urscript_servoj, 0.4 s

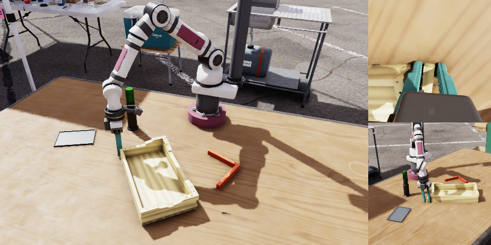R joints 39 47 100 2 37 3, 347 -249 16, 10 5 -99, -86 -49 -11, 23. Camera 1044 201 688, -79 -23 -56, -29 96 2
servoj([0.6803, 0.8119, 1.7494, 0.0294, 0.6371, 0.0485])
rq_move(183)

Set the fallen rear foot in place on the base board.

rq_move(255)
